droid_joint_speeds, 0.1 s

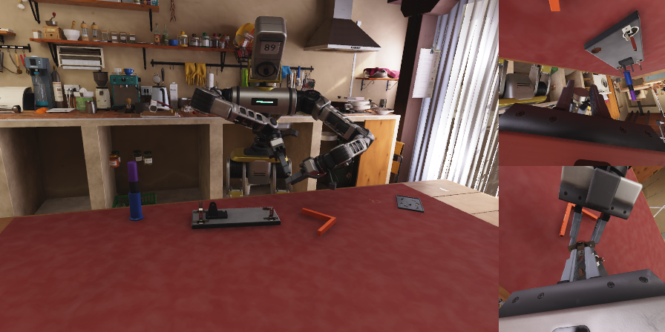R joints 95 8 -112 122 -143 73 44, 383 71 917, 61 31 -73, 79 -19 58, 12. L joints 53 41 -61 87 115 -79 74, 408 84 887, -34 -73 -60, 71 -61 34, 29. Torso joints 401. Base. Camera 1499 -140 1274, -96 6 -29, 5 100 3

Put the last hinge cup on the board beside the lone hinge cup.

[0.00, 0.00, 0.00, 0.00, 0.00, 0.00, 0.00, 1.00, 0.00, 0.00, 0.00, 0.00, 0.00, 0.00, 0.00, 0.58, 0.000, 0.000, 0.000, 0.00]
